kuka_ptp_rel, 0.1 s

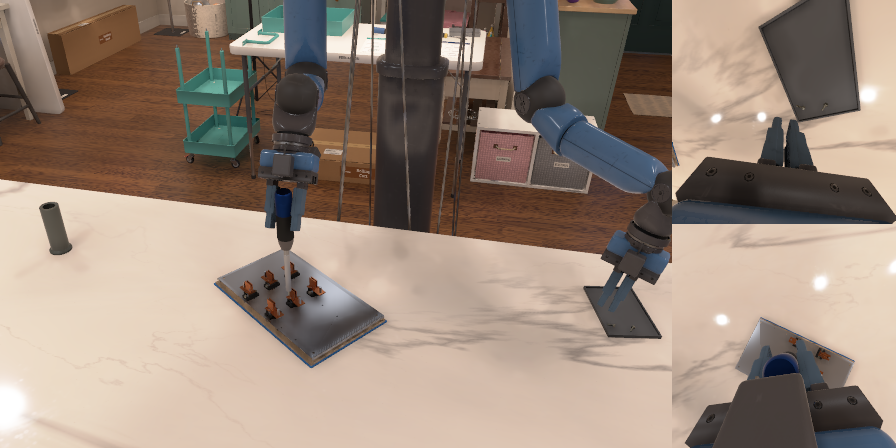R joints -13 -2 112 -6 -79 13, 523 -135 208, 52 1 -85, 0 -100 -2, 35. L joints 43 11 74 15 -90 -64, 417 445 62, 13 -24 -96, 37 91 -18, 9. Torso joints 785. Camera 1369 166 747, -83 -20 -52, -24 97 0

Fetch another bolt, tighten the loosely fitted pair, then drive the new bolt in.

R: PTP_REL {A1 0.07, A2 0.00, A3 -0.02, A4 0.06, A5 0.03, A6 -0.06}
R: GRIP(0.4)
L: PTP_REL {A1 1.29, A2 0.23, A3 -1.28, A4 0.85, A5 3.08, A6 -4.36}
L: GRIP(9.7)
